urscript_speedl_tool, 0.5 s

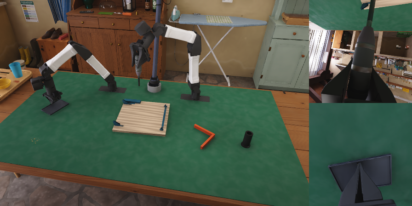R -681 895 1264, 0 100 1, 55 -1 83, 0. L -104 590 1188, -50 50 -71, 82 0 -57, 35. Camera 916, 0 58 82, 100 0 0

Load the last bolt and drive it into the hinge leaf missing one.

speedl(in_tool([-0.070, 0.017, -0.012, 0.01, 0.00, 0.00]), a=5) # right
rq_move(255) # right
speedl(in_tool([0.000, 0.000, 0.000, 0.00, 0.00, 0.00]), a=5) # left
rq_move(171) # left
